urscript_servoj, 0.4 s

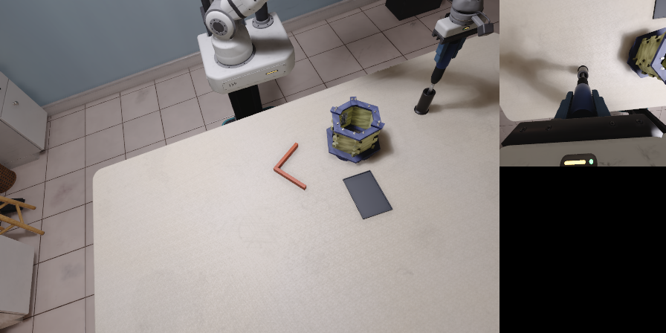R joints -56 52 56 0 72 55, 451 583 241, 0 1 -100, 1 -100 -1, 35. Torso joints 515. Base. Camera 1062 -42 937, -53 -2 -85, 23 96 -17
servoj([-0.9791, 0.9056, 0.9785, 0.0007, 1.2575, 0.9638])
rq_move(175)
set_torso([0.515])
set_base([0.000, 0.000, 0.0000])

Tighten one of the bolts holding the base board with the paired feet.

servoj([-0.9798, 0.8718, 0.8811, 0.0004, 1.3881, 0.9648])
rq_move(209)
set_base([0.000, 0.000, 0.0004])
